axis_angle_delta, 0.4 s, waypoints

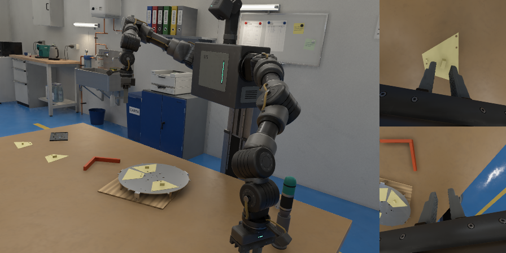R 439 -300 1048, 0 -1 -100, -39 -92 1, 22. L 472 690 799, 0 0 -100, 100 -8 0, 26. Base. Camera 998 1158 1353, -53 -81 -26, -84 53 7

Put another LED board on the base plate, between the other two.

right position: 0.0 0.0 0.0; rotation: -0.47 -0.84 -0.27 0.5
left position: 0.1 0.0 -0.8
base: 0.0 0.0 -0.1
